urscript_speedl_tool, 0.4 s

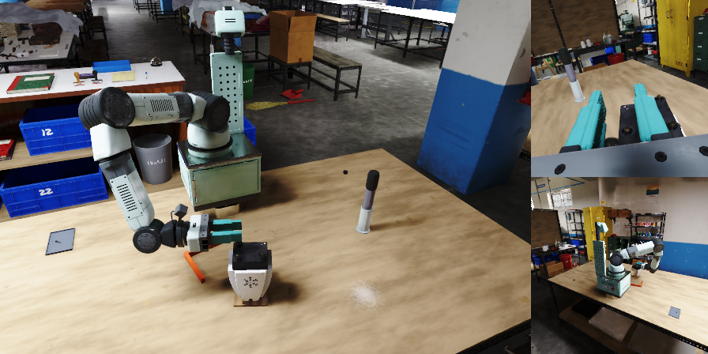R -67 593 715, 100 -3 7, 7 0 -100, 34. Camera 797, 1 52 86, 100 -1 0

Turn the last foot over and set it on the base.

speedl(in_tool([0.066, -0.068, 0.177, 0.17, -0.46, -0.12]), a=5)
rq_move(157)
